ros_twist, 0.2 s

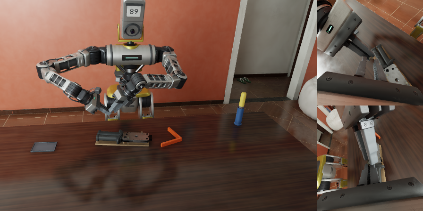R 439 -157 193, -11 74 -66, 97 -5 -23, 4. L 450 -133 209, -22 -56 -80, -56 74 -37, 21. Base. Camera 1651 -191 823, -87 21 -44, 21 98 5

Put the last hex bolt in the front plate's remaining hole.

right_twist: {linear: {x: 0.000, y: 0.000, z: 0.000}, angular: {x: 0.00, y: 0.00, z: 0.00}}
right_gripper: {position: 0.000}
left_twist: {linear: {x: -0.002, y: 0.003, z: 0.000}, angular: {x: 0.00, y: 0.00, z: 0.00}}
left_gripper: {position: 0.010}
cmd_vel: {linear: {x: 0.000, y: 0.000}, angular: {z: 0.00}}
